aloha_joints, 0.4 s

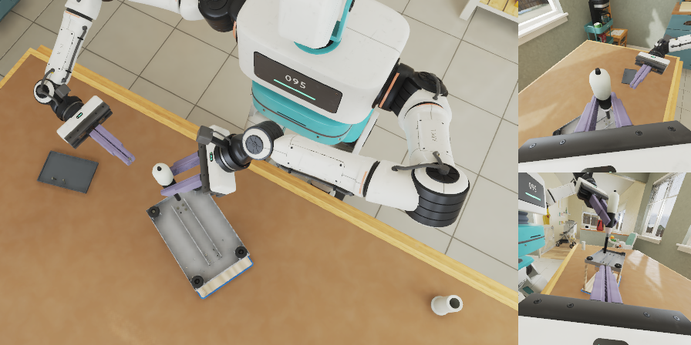R joints 70 82 -95 85 -1 75 -114, 424 -296 199, 17 98 -12, 98 -17 0, 2. L joints 123 17 -104 113 -106 40 61, 451 -137 314, 46 -62 -63, -80 -60 0, 29. Torso joints 315. Base. Camera 624 176 1220, -30 -16 -94, -49 87 0
[2.152, 0.305, -1.813, 1.975, -1.843, 0.691, 1.056, 0.23, 1.228, 1.437, -1.666, 1.492, -0.020, 1.309, -1.997, 0.01, 0.315, 0.000, 0.000, 0.000]

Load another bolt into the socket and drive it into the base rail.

[2.159, 0.136, -1.687, 1.728, -1.579, 0.710, 0.765, 0.00, 1.228, 1.437, -1.666, 1.492, -0.020, 1.309, -1.998, 0.00, 0.315, 0.000, 0.000, 0.000]
